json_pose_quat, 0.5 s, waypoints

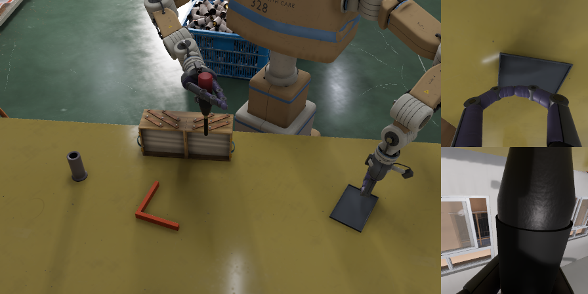R 612 101 1118, 64 77 2, -77 64 2, 0, tips 0 24 142, 0 30 157. L 360 469 804, 4 -14 -99, 98 21 1, 0, tips 0 8 130, 0 -6 131. Base. Camera 1282 576 1781, -60 -39 -70, -56 83 1
{"right": {"position": [0.612, 0.101, 1.118], "rotation": [0.643, -0.291, 0.638, 0.307], "gripper": 0.000, "thumb": [0.000, 0.024, 0.142], "index": [0.000, 0.030, 0.157]}, "left": {"position": [0.360, 0.469, 0.804], "rotation": [0.059, 0.626, 0.777, -0.042], "gripper": 0.000, "thumb": [0.000, 0.008, 0.130], "index": [0.000, -0.006, 0.131]}, "base": [0.000, 0.000, 0.000]}

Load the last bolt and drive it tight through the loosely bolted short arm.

{"right": {"position": [0.612, 0.101, 1.119], "rotation": [0.641, -0.292, 0.641, 0.306], "thumb": [0.015, 0.057, 0.108], "index": [-0.015, -0.032, 0.134]}, "left": {"position": [0.438, 0.309, 0.859], "rotation": [0.290, 0.502, 0.792, -0.192], "thumb": [0.000, 0.006, 0.129], "index": [0.000, -0.004, 0.130]}}
